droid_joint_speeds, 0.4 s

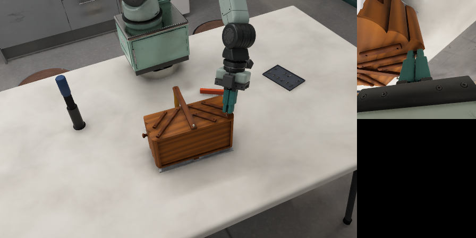R joints -42 51 -36 97 12 27 60, 561 55 181, 30 -29 -91, 77 63 5, 6. Camera 1240 -337 920, -67 22 -70, 39 92 -8

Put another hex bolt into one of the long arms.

[0.00, 0.02, 0.01, 0.00, 0.01, -0.02, 0.00, 1.00]
